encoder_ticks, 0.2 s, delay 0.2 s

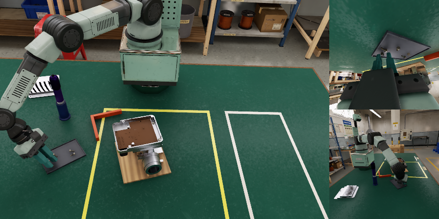R joints 43 81 1 51 32 67 48, 504 -344 25, 17 52 -84, -95 32 0, 16. Camera 1090 14 869, -72 4 -70, 1 100 5
2539,2967,2061,2631,2408,2805,2594,16

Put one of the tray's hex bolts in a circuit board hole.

2555,2914,2073,2761,2468,2689,2627,16
